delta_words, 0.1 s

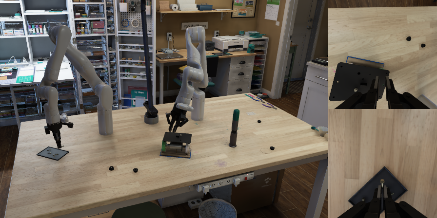R -578 827 1426, 5 100 3, 42 1 -91, 3. L 58 709 1407, -31 95 -5, -94 -31 -14, 13. Camera 891, 0 39 92, 100 -1 0

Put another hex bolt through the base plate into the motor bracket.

R right 54 up 7 near 2 tipaway 1 cw 1 tipright 2 close 1 L left 25 up 11 near 28 tipnear 2 ccw 8 tipleft 10
